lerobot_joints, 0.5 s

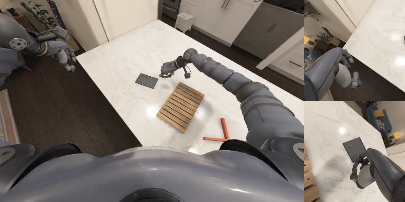R joints 58 34 -67 78 89 -57 -64, 590 -109 45, 21 0 -98, -1 100 0, 0, tips 18 41 106, 19 53 107, 7 45 63, -10 43 56, -22 42 51. L joints 45 68 -24 128 58 -98 53, 470 331 273, 0 0 -100, -98 -21 0, 18, tips 17 -24 106, 17 -70 108, 6 -44 74, -10 -40 66, -22 -39 59. Torso joints 665. Base. Camera 114 -1 597, 46 -1 -89, -2 -100 0
{"right_j1.pos": 57.6, "right_j2.pos": 34.2, "right_j3.pos": -67.1, "right_j4.pos": 78.1, "right_j5.pos": 89.4, "right_j6.pos": -57.3, "right_j7.pos": -63.9, "right_grip.pos": 0, "right_thumb_x.pos": 18.1, "right_thumb_y.pos": 40.6, "right_thumb_z.pos": 105.7, "right_index_x.pos": 19.2, "right_index_y.pos": 53.3, "right_index_z.pos": 107.2, "right_middle_x.pos": 6.7, "right_middle_y.pos": 44.7, "right_middle_z.pos": 63.0, "right_ring_x.pos": -9.7, "right_ring_y.pos": 42.5, "right_ring_z.pos": 56.0, "right_little_x.pos": -21.5, "right_little_y.pos": 41.8, "right_little_z.pos": 50.9, "left_j1.pos": 45.1, "left_j2.pos": 67.5, "left_j3.pos": -24.2, "left_j4.pos": 128.1, "left_j5.pos": 58.4, "left_j6.pos": -97.6, "left_j7.pos": 53.4, "left_grip.pos": 18, "left_thumb_x.pos": 17.0, "left_thumb_y.pos": -23.9, "left_thumb_z.pos": 106.2, "left_index_x.pos": 17.0, "left_index_y.pos": -69.5, "left_index_z.pos": 107.6, "left_middle_x.pos": 6.3, "left_middle_y.pos": -43.8, "left_middle_z.pos": 73.9, "left_ring_x.pos": -10.1, "left_ring_y.pos": -40.3, "left_ring_z.pos": 66.2, "left_little_x.pos": -21.5, "left_little_y.pos": -39.2, "left_little_z.pos": 59.3, "t1.pos": 665.3, "forward.pos": 0.0, "left.pos": 0.0, "turn_left.pos": 0.0}

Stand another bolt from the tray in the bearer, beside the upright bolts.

{"right_j1.pos": 50.6, "right_j2.pos": 48.1, "right_j3.pos": -61.8, "right_j4.pos": 84.5, "right_j5.pos": 107.3, "right_j6.pos": -70.3, "right_j7.pos": -113.1, "right_grip.pos": 0, "right_thumb_x.pos": 18.9, "right_thumb_y.pos": 45.6, "right_thumb_z.pos": 103.1, "right_index_x.pos": 20.0, "right_index_y.pos": 48.6, "right_index_z.pos": 104.7, "right_middle_x.pos": 6.7, "right_middle_y.pos": 44.5, "right_middle_z.pos": 63.2, "right_ring_x.pos": -9.9, "right_ring_y.pos": 42.0, "right_ring_z.pos": 56.3, "right_little_x.pos": -21.3, "right_little_y.pos": 41.8, "right_little_z.pos": 50.9, "left_j1.pos": 45.2, "left_j2.pos": 67.5, "left_j3.pos": -24.2, "left_j4.pos": 128.1, "left_j5.pos": 58.4, "left_j6.pos": -97.7, "left_j7.pos": 53.4, "left_grip.pos": 18, "left_thumb_x.pos": 17.0, "left_thumb_y.pos": -24.0, "left_thumb_z.pos": 106.1, "left_index_x.pos": 17.4, "left_index_y.pos": -69.2, "left_index_z.pos": 107.6, "left_middle_x.pos": 6.3, "left_middle_y.pos": -43.9, "left_middle_z.pos": 73.7, "left_ring_x.pos": -10.2, "left_ring_y.pos": -40.2, "left_ring_z.pos": 65.3, "left_little_x.pos": -21.5, "left_little_y.pos": -39.2, "left_little_z.pos": 59.3, "t1.pos": 664.8, "forward.pos": 0.2, "left.pos": 0.0, "turn_left.pos": 0.0}
